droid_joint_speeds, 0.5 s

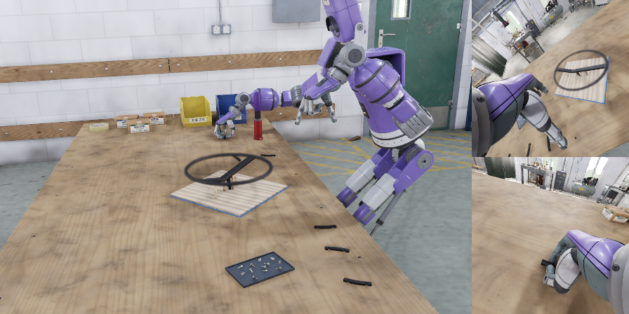R joints 57 46 -17 77 65 -56 8, 598 -344 3, 2 37 -93, 100 -6 0, 1, tips 18 34 106, 19 56 108, 7 44 66, -10 41 59. L joints 27 68 47 116 77 -100 10, 397 455 280, 0 0 -100, -100 0 0, 72, tips 15 12 123, 15 -105 124, 6 -44 74, -10 -40 66. Torso joints 362. Base. Camera 837 1813 646, -13 -94 -32, -99 15 -4

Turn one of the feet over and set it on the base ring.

[0.16, 0.16, 0.06, 0.28, 0.03, -0.33, 0.26, 1.00, 0.000, 0.000, 0.000, 0.000, 0.000, 0.000, 0.000, 0.000, 0.000, 0.000, 0.000, 0.000, 0.00, 0.00, 0.00, 0.00, 0.00, 0.00, 0.00, 0.25, 0.000, 0.000, 0.000, 0.000, 0.000, 0.000, 0.000, 0.000, 0.000, 0.000, 0.000, 0.000, 0.000, 0.000, 0.000, 0.000]
